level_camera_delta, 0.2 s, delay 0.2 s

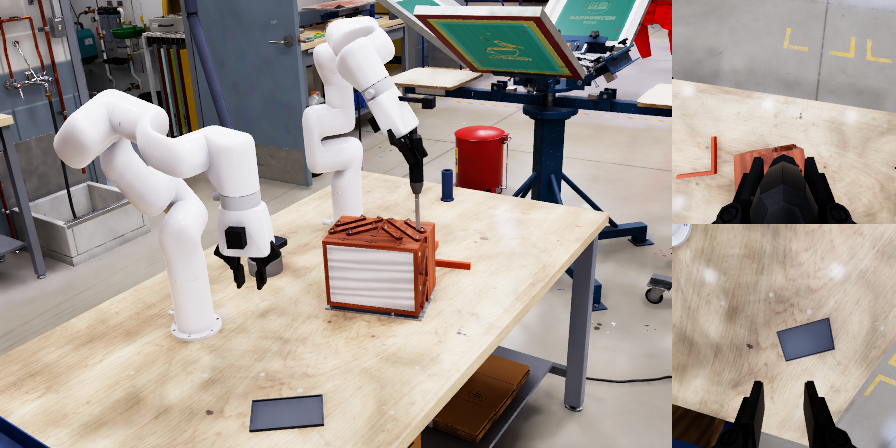R -209 617 1229, 0 100 0, 97 0 -23, 34. L 146 490 1551, 45 86 -23, -46 0 -89, 34. Camera 907, -3 39 92, 100 7 0

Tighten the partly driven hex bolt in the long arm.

R500500500 L498515501500500500466
